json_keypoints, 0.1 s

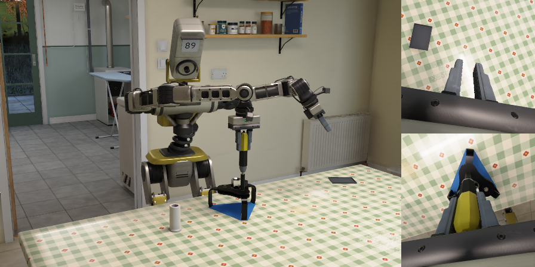R 486 94 269, 0 0 -100, 2 -100 0, 29. L 423 510 301, 22 54 -81, 92 -39 -1, 19. Base. Camera 1985 -624 703, -92 33 -23, 34 94 0
{"right": {"points": [485.6, 93.7, 389.0, 485.4, 118.7, 269.0, 486.4, 69.4, 268.9]}, "left": {"points": [395.9, 445.1, 398.6, 440.4, 502.6, 301.2, 404.9, 517.6, 301.4]}, "base": [0.0, 0.0, 0.000]}

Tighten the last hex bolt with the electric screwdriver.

{"right": {"points": [487.0, 93.9, 385.0, 487.1, 104.1, 265.0, 487.5, 84.1, 265.0]}, "left": {"points": [396.1, 445.3, 398.3, 440.9, 502.7, 300.9, 405.4, 517.7, 301.1]}, "base": [0.0, 0.1, 0.000]}
